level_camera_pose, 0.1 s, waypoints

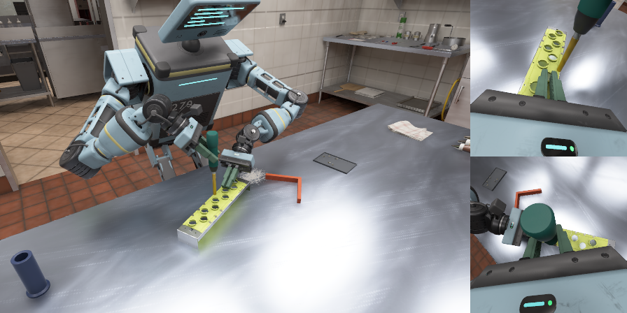R -63 412 732, 72 69 -4, -6 1 -100, 29. L -28 537 758, -36 45 -82, -92 0 40, 7. Base. Camera 601, 0 49 87, 100 0 0
R484603433572569496494501400029 L493634439464545418408500540007 B500500500

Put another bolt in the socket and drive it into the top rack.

R484603433572569496494500400000 L493636440465546419408499539009
